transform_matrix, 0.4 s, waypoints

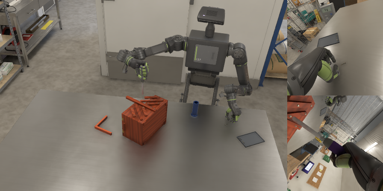R 633 -313 1172, 90 42 -11, -43 90 -8, 0, tips 35 63 103, 20 37 69, 6 36 68, -9 33 63, -22 38 55. L 414 235 780, 22 -18 -96, -64 -77 0, 1, tips 18 -35 107, 19 -59 108, 7 -44 75, -10 -40 66, -21 -39 60. Base. Camera 1984 52 2090, -77 -21 -60, -27 96 1
right matrix: -0.068 -0.428 0.901 0.633 -0.124 0.900 0.418 -0.313 -0.990 -0.083 -0.114 1.172; gripper: 0.000; thumb: 0.035 0.063 0.103; index: 0.020 0.037 0.069; middle: 0.006 0.036 0.068; ring: -0.009 0.033 0.063; little: -0.022 0.038 0.055
left matrix: 0.735 -0.642 0.220 0.414 -0.615 -0.767 -0.185 0.235 0.287 0.000 -0.958 0.780; gripper: 0.001; thumb: 0.018 -0.035 0.107; index: 0.019 -0.059 0.108; middle: 0.007 -0.044 0.075; ring: -0.010 -0.040 0.066; little: -0.021 -0.039 0.060
base: 0.000 0.000 0.000

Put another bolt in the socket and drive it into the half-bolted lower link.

right matrix: -0.072 -0.428 0.901 0.633 -0.126 0.900 0.418 -0.313 -0.989 -0.083 -0.119 1.172; thumb: 0.034 0.066 0.101; index: 0.021 0.044 0.058; middle: 0.005 0.044 0.059; ring: -0.009 0.043 0.052
left matrix: 0.737 -0.635 0.232 0.416 -0.610 -0.772 -0.177 0.233 0.292 -0.011 -0.956 0.778; thumb: 0.018 -0.036 0.106; index: 0.018 -0.058 0.108
